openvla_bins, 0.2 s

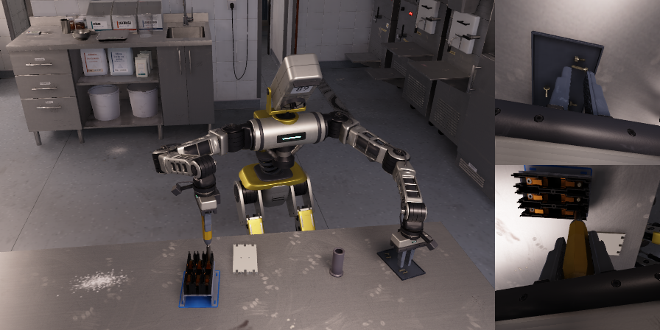R -129 186 1466, 0 87 49, -30 -47 83, 30. L 533 331 1581, 0 87 49, -95 16 -28, 18. Base. Camera 1864, 0 -87 -49

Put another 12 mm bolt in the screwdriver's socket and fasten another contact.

128 116 121 128 128 128 0 131 138 125 128 127 128 43 128 128 128
